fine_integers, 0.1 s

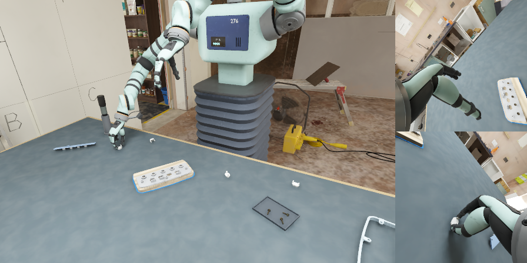R 413 -384 19, 0 0 -100, 100 -3 0, 9, tips 13 23 104, 13 53 105, 6 37 55. L 468 -12 370, 0 1 -100, -100 0 0, 81, tips 13 10 103, 18 -89 104, 3 -89 105. Base. Camera 1032 449 549, -75 -49 -44, -52 85 -4
41290,-38362,1872,-22582,-21830,16,910,1279,2333,10406,1313,5307,10521,560,3700,5470,46812,-1192,37025,-22157,22181,36,8060,1269,1031,10332,1783,-8901,10427,341,-8950,10526,0,0,0

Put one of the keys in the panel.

41363,-38101,2818,-22628,-21776,16,0,1295,3046,10254,1390,4700,10376,555,3701,5459,46808,-1202,37029,-22154,22177,45,8060,1269,1031,10332,1783,-8901,10427,341,-8950,10526,2,2,1
